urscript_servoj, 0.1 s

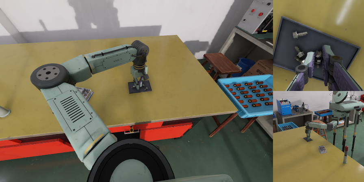R joints -45 98 91 107 -98 -87 -86, 702 -74 26, 0 0 -100, -40 92 0, 14. Torso joints 578. Base. Camera 232 -8 542, 63 -7 -77, -11 -99 0
servoj([-0.7828, 1.7184, 1.5892, 1.8716, -1.7049, -1.5161, -1.4958])
rq_move(226)
set_torso([0.578])
set_base([0.000, 0.000, 0.0000])

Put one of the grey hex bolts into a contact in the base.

servoj([-0.7883, 1.7173, 1.5821, 1.8724, -1.7105, -1.5157, -1.5005])
rq_move(238)
